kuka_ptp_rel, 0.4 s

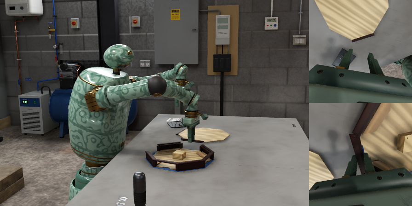R joints 124 11 -119 87 132 -79 106, 549 -38 819, -1 -1 -100, -27 -96 1, 21. L joints 103 66 -68 123 150 -135 64, 441 299 934, 0 -1 -100, -71 -71 1, 44. Torso joints 178. Base. Camera 797 -1869 1373, -23 95 -19, 97 23 -2

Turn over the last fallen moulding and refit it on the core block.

R: PTP_REL {A1 -0.98, A2 -0.06, A3 -0.35, A4 -0.11, A5 -1.18, A6 0.84, A7 -0.09}
R: GRIP(16.9)
